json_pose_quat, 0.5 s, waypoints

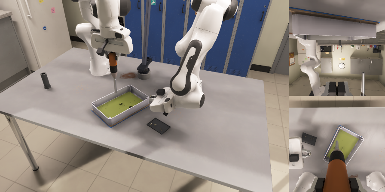R 524 51 419, 0 0 -100, -1 -100 0, 37. L 433 223 153, -10 -96 -27, 99 -11 1, 3. Camera 1345 541 880, -75 -30 -59, -37 93 -1
{"right": {"position": [0.524, 0.051, 0.419], "rotation": [0.002, 1.000, -0.003, -0.002], "gripper": 0.037}, "left": {"position": [0.433, 0.223, 0.153], "rotation": [0.407, 0.597, 0.529, -0.446], "gripper": 0.003}}

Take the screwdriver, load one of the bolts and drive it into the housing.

{"right": {"position": [0.469, 0.157, 0.416], "rotation": [-0.001, 1.000, -0.002, -0.001], "gripper": 0.000}, "left": {"position": [0.431, 0.215, 0.154], "rotation": [0.415, 0.582, 0.533, -0.453], "gripper": 0.000}}
